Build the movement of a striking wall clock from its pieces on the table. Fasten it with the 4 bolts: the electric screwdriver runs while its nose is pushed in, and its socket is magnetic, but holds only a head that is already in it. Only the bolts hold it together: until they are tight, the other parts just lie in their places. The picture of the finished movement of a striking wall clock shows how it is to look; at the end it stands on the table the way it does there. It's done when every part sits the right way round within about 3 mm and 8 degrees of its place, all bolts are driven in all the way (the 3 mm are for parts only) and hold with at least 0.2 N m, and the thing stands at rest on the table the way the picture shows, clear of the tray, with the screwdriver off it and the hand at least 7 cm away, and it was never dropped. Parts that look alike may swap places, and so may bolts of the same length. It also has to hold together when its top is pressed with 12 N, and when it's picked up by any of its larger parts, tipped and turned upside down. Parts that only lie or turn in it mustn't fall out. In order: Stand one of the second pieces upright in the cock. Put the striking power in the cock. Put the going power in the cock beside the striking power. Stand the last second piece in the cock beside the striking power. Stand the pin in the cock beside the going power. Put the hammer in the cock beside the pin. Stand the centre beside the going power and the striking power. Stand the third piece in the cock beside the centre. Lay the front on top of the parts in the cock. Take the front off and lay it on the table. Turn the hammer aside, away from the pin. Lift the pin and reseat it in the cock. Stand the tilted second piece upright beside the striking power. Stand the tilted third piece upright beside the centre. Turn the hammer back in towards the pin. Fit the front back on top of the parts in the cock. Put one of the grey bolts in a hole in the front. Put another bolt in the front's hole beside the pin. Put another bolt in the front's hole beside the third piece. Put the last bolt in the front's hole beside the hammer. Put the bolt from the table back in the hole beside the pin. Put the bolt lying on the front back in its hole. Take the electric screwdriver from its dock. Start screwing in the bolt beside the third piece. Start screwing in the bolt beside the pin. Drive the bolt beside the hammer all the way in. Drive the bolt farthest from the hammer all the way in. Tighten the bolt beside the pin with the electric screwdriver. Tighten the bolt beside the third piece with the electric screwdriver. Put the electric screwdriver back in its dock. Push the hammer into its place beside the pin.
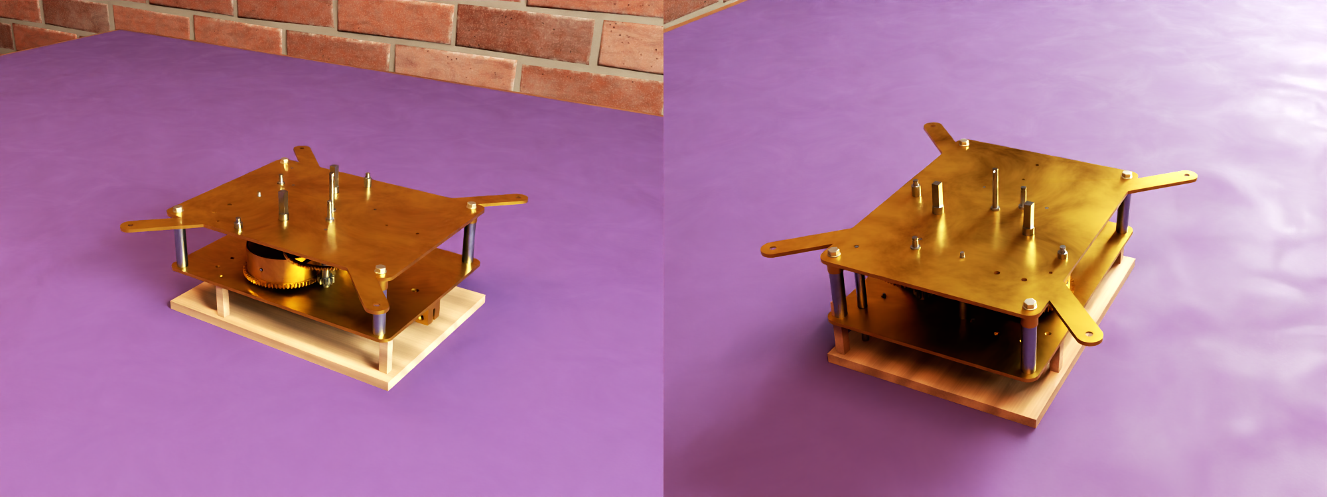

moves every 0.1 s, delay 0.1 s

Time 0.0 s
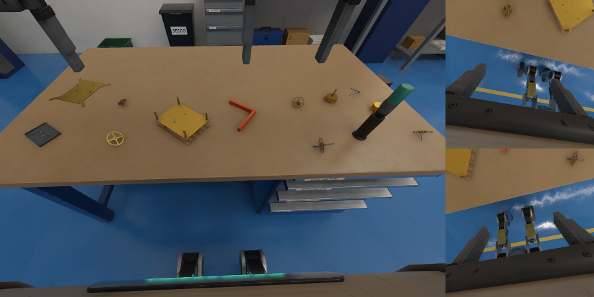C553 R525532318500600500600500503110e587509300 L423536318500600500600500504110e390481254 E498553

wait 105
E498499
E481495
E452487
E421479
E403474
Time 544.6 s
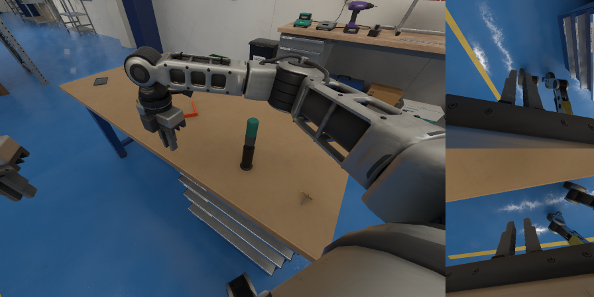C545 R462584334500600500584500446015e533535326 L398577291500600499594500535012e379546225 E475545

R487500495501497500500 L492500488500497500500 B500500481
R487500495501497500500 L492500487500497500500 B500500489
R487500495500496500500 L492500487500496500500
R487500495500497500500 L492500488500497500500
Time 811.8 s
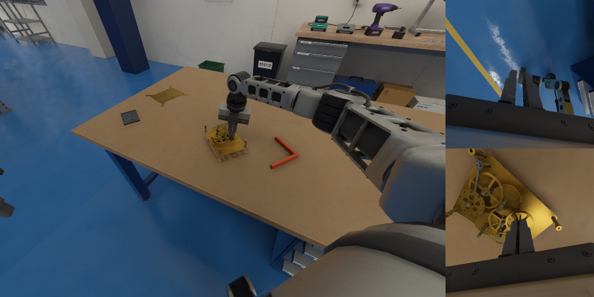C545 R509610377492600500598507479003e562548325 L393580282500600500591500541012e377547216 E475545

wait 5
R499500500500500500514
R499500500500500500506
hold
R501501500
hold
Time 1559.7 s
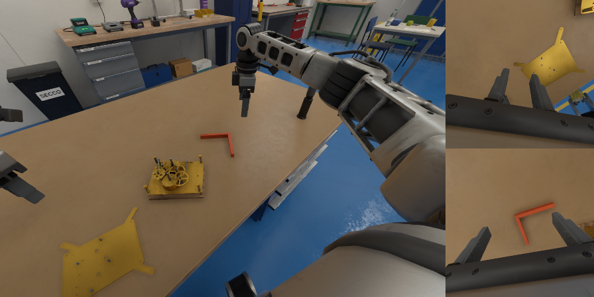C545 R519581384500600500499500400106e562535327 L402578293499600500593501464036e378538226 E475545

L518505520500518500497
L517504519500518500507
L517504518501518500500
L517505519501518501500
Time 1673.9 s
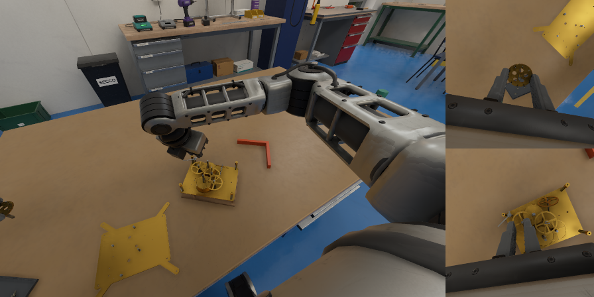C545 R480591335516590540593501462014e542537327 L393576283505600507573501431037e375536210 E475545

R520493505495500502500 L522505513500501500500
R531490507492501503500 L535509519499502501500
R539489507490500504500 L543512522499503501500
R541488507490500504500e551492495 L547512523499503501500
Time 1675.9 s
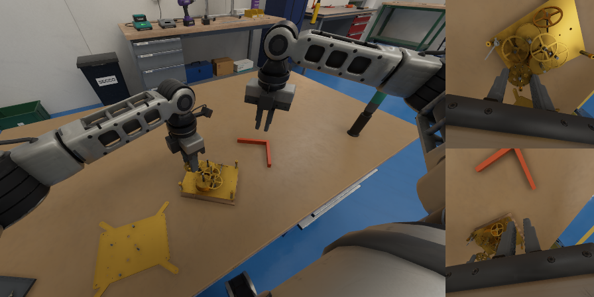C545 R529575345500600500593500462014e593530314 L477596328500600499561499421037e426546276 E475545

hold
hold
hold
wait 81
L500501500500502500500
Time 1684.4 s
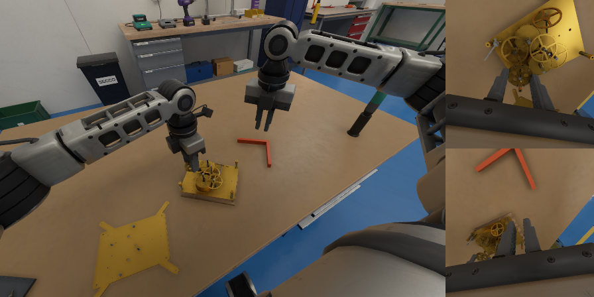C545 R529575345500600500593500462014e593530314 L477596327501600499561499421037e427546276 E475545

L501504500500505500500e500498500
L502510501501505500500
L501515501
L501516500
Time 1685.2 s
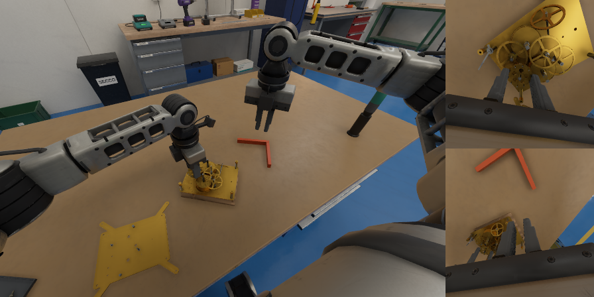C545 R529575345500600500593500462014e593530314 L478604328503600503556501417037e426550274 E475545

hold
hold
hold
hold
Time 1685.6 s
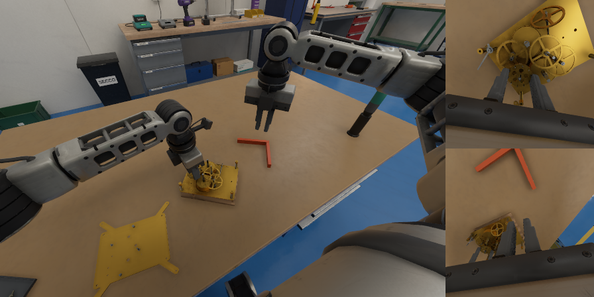C545 R529575345500600500593500462014e593530314 L477605327506599508557503418037e422551273 E475545

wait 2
L499501501500499500500
L499503501
L499503501
L499502501
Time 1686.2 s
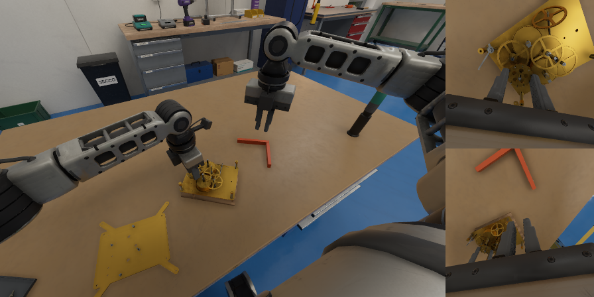C545 R529575345500600500593500462014e593530314 L477605328506599508557503418037e422551273 E475545

hold
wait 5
L500500501
L500498501
L501498501
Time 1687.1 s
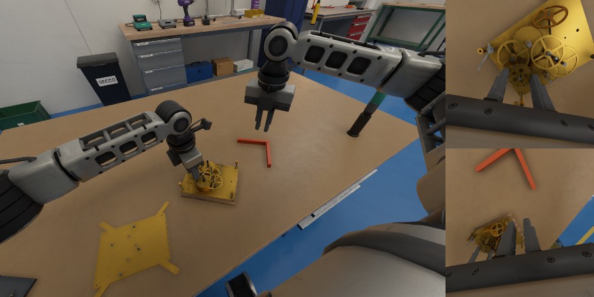C545 R529575345500600500593500462014e593530314 L477606328506600508557503418037e422552273 E475545

L501499500
L501501499
L500502500
L500503500
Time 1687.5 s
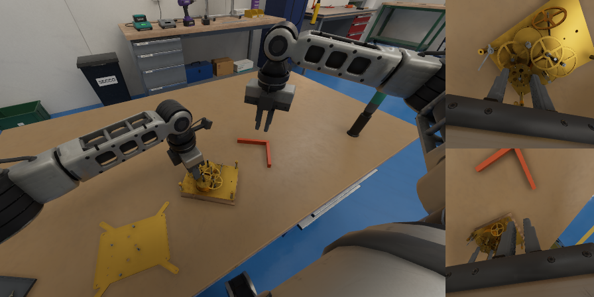C545 R529575345500600500593500462014e593530314 L477605328506599508557503418037e423551273 E475545

L500503500
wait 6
L500501500
L500499499
L499499499
L499499499
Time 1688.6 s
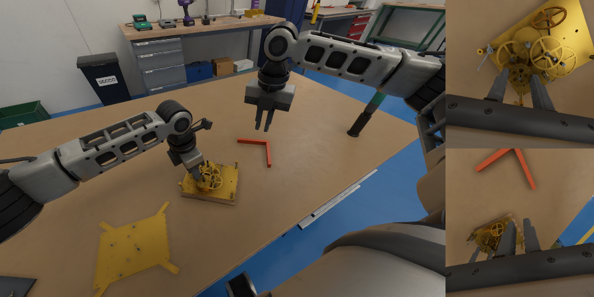C545 R529575345500600500593500462014e593530314 L477605328506599508557503418037e422552273 E475545

hold
L500501500
L500503500
L500503500
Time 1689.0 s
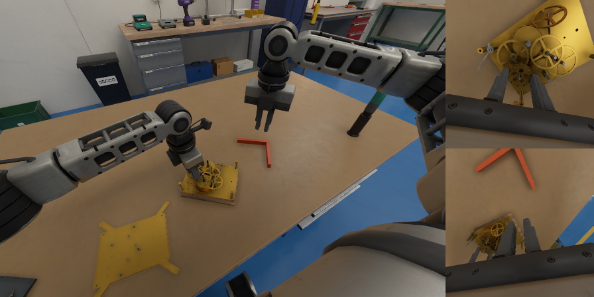C545 R529575345500600500593500462014e593530314 L477605327506599508557503418037e422552272 E475545

hold
hold
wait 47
L500501500499500500500
L500501500498500501500
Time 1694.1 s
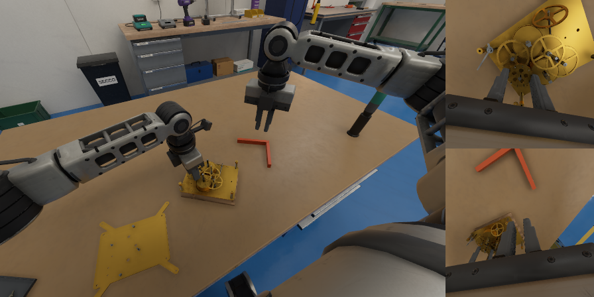C545 R529575345500600500593500462014e593530314 L477606328506599509557504418037e422552272 E475545

L501501500498500501500
L501501500498500501500
L501501500498500501500
L501500501497500501500
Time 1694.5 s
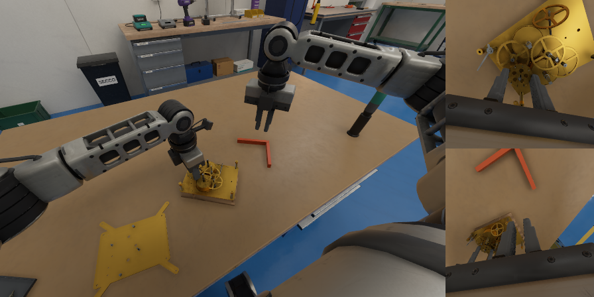C545 R529575345500600500593500462014e593530314 L477606328504600506557502418037e424551273 E475545

hold
L501501500498499501500
L501501501
L501501501498500501500
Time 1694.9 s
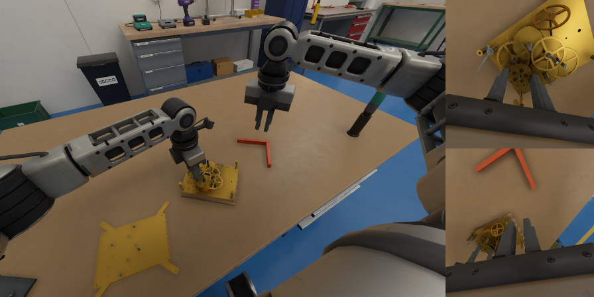C545 R529575345500600500593500462014e594530314 L477606328502600502558501419037e426551274 E475545

hold
L500501500
hold
hold
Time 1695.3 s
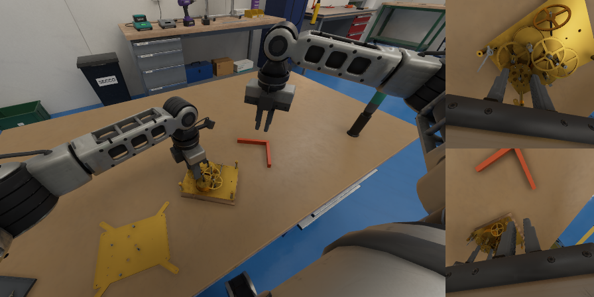C545 R529575345500600500593500462014e593530314 L477606328502600501558500418037e427550275 E475545

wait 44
L500501500500501499500
L499501500500501498500
L500501501499501497500
L500501501499502497500
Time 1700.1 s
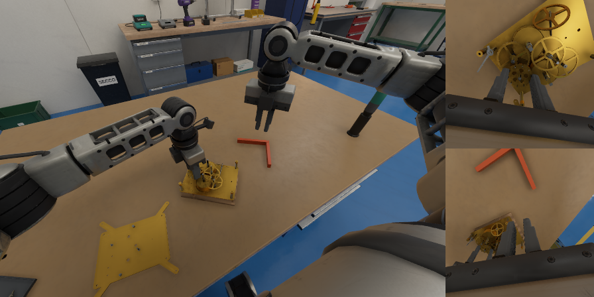C545 R529575345500600500593500462014e593530314 L477606328504600501557499418037e427551275 E475545

hold
hold
hold
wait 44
L500501500500500500515
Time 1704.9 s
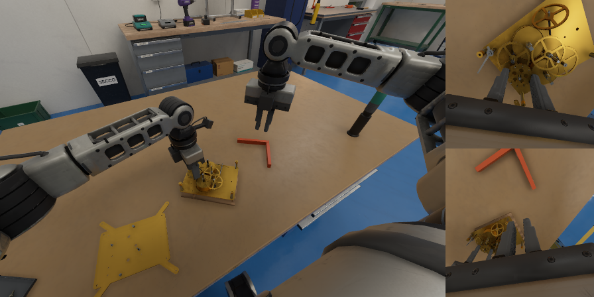C545 R529575345500600500593500462014e594530314 L477606328505600500556497417037e426551274 E475545

L500501500500500500505
hold
hold
hold
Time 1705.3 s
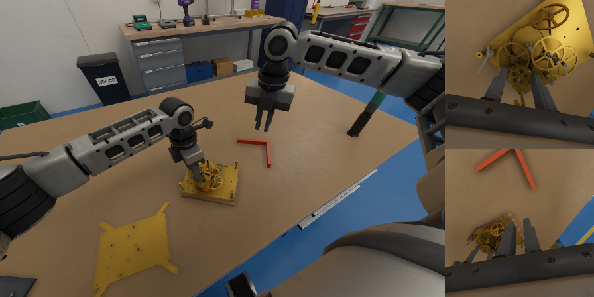C545 R529575345500600500593500462014e593530314 L477606328505600500555497417042e426551274 E475545

hold
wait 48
L500497500
L499490501
L498482501
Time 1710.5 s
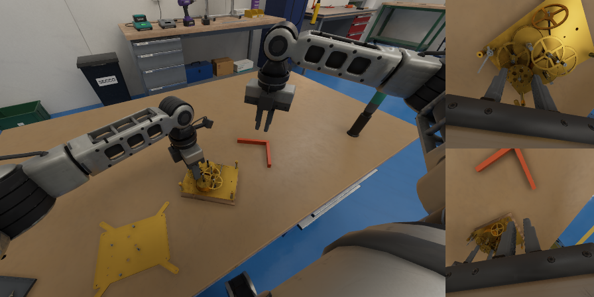C545 R529575345500600500593500462014e593530314 L477605328505600500555497417042e426551274 E475545

L498477501
L499475501
L499473500e497484503
L499477500
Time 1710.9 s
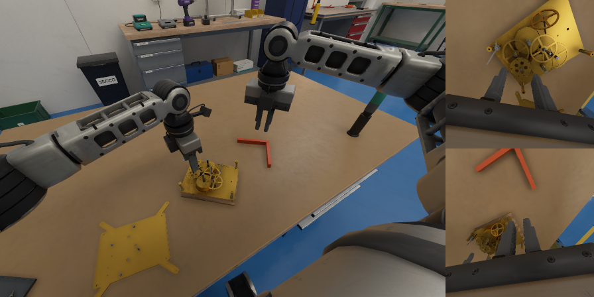C545 R529575345500600500593500462014e593530314 L476595329505600500556497417042e425547275 E475545

L499488500
hold
hold
hold
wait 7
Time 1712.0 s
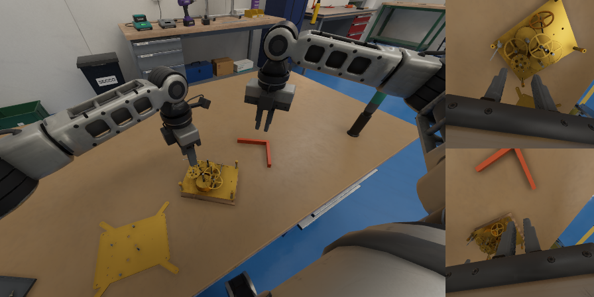C545 R529575345500600500593500462014e593530314 L476590329505600500556497417042e425543276 E475545

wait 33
B500500502
R496500500 L496500499500499500500 B500500513
R487500502499497500500 L488500497500497500500 B500500530
R477500504500495500500 L479500494500495500500 B500500543
R475500504500495499500 L479500494500495499500 B500500546
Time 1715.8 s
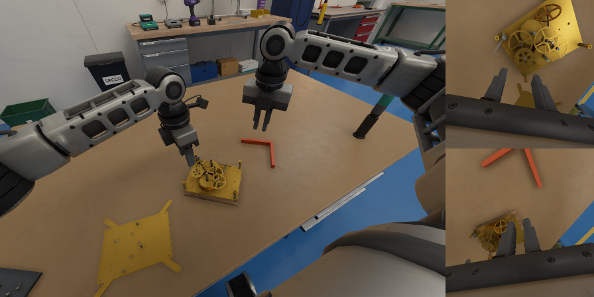C545 R526575345499600500593500464014e591530315 L474590328505600500557497418042e422543275 E475545

R485500502500497500500 L488500496500497499500 B500500538
R503500500500500500500 L503500500500500500500 B500500521
R519500497500504500500 L517500505500504501500
R526500496500506500500 L522500507500506501500
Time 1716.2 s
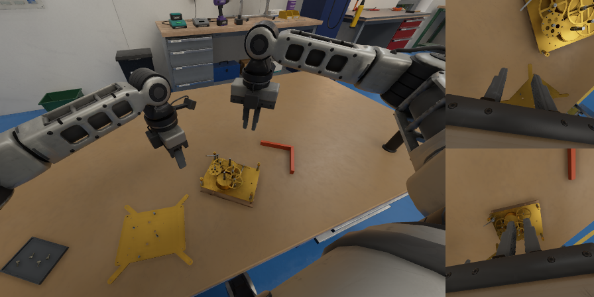C545 R521575346500600499595499468014e587530318 L469590327506600501561497421042e418544273 E475545

R520500497500504501500 L517500505500504500500
R509500498500502500500 L508500502500502500500
R503500499
hold
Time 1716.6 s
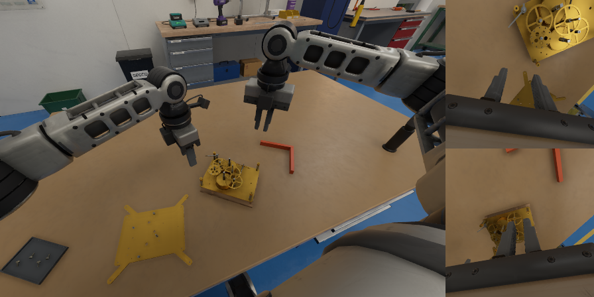C545 R528575345500600500593500462014e593530314 L476590329506600500556497417042e424543276 E475545

hold
hold
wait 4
R499504500497499502500 L492499496
R498510501491498505500 L479496489
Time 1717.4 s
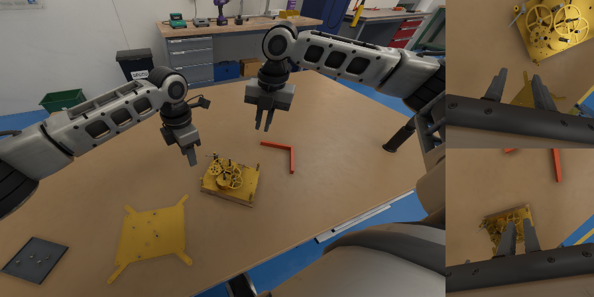C545 R529575345500600499593500462014e593530314 L476590328505600500556497417042e425543276 E475545

R497515502486497507505 L467494482500500501500
R496517502484497508500 L459492477
R496517502484497508497 L455493474
R495516502484497508500 L453494473499500501500
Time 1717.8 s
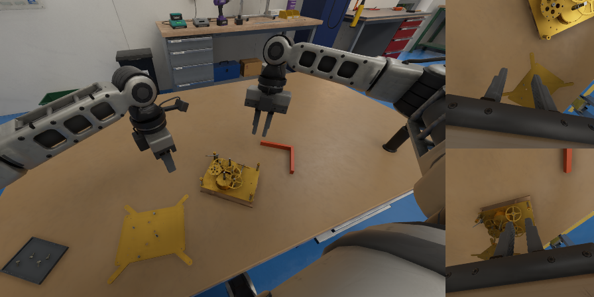C545 R527582345490597478594502466019e592533315 L461587320504600501556498417042e411544269 E475545

R495516502484497509500 L453494473
R495516502484497509500 L455492475e466494469
R496516502485497509500 L456491476500500501500
R497516502485497510500 L455490476
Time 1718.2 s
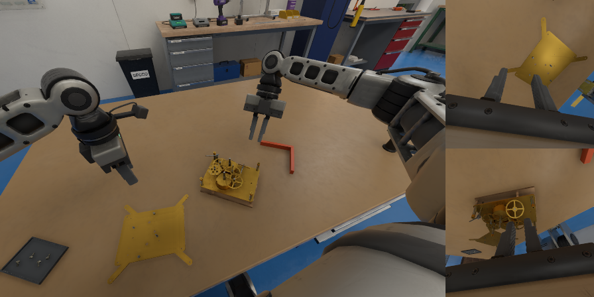C545 R525589346479587454595507469017e586538318 L441584309504600500556498417042e395543256 E475545

R497515502485497510503 L454491475499500501500
R496515502485497509500 L454492474499500501500
R496514502485497509500 L454492475499500502500
R497513502486498509500 L453492476
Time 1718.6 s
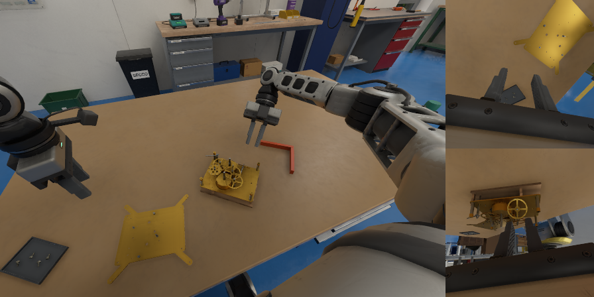C545 R524595347470570435595514471020e577545321 L421580297502600500556499417042e383541240 E475545

R498510502491499507500 L453492477
R499505501496500503500 L454491476500500501500
R500501500499500500500 L459492477e491490465
L466494480
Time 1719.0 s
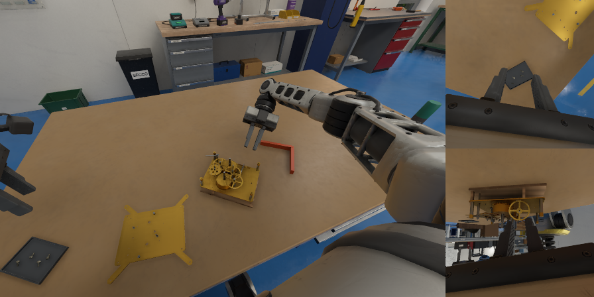C545 R523598348465559427594518470020e568550323 L400576287501600500556500417042e377538223 E475545

L476496487500500501500
L489499494
hold
hold
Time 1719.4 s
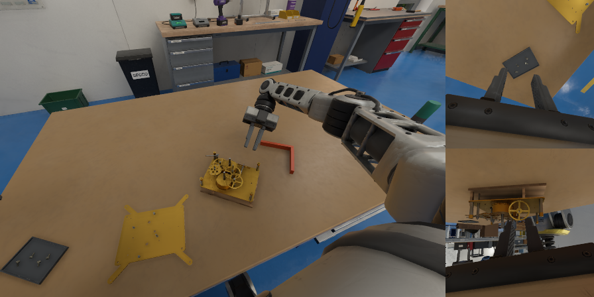C545 R523599348466559427594518471020e568550323 L392575282500600500556500417042e375536214 E475545

hold
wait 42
R499501498500500500497
R496507492499501498507
R494512486498502497506
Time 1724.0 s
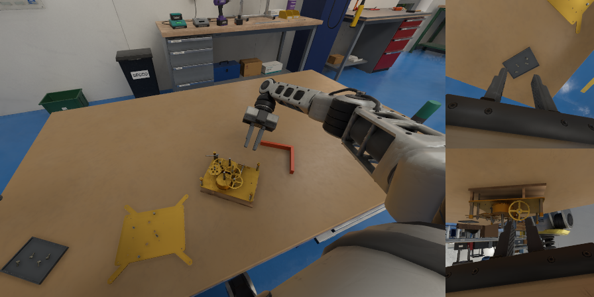C545 R523599347466559427594518471017e568550323 L392575282500600500556500417042e375536214 E475545

R493513484498503497500
R492512486498503497500
R494510489499502498500
R496508492
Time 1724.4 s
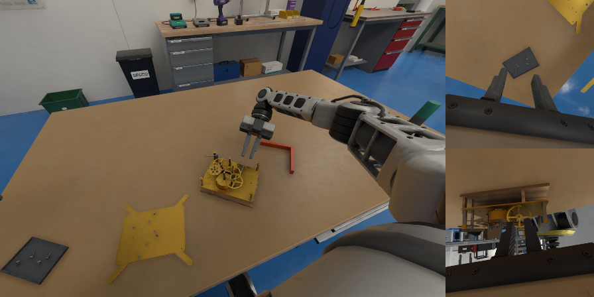C545 R520604341466559426593513467014e572553321 L392575282500600500556500417042e375536214 E475545

R498506494500500499500
R498505494
R497505494e502499499
R497505494
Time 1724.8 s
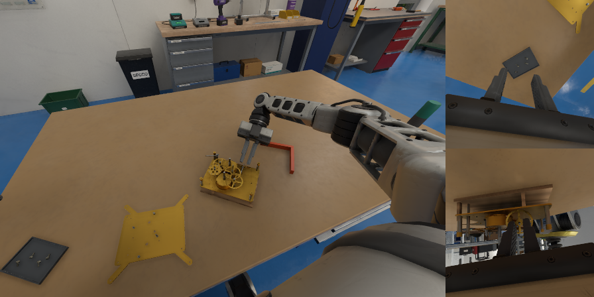C545 R518607338467559426594511466013e573554320 L392575282500600500556500417042e375536214 E475545

hold
R499501499
R499500500500500500487
hold
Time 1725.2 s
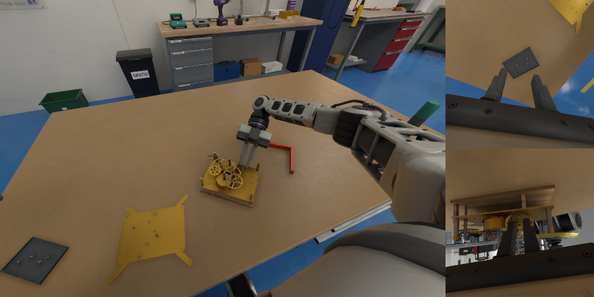C545 R518608337466559426593511466013e574554320 L392575282500600500556500417042e375536214 E475545

hold
hold
hold
hold
hold
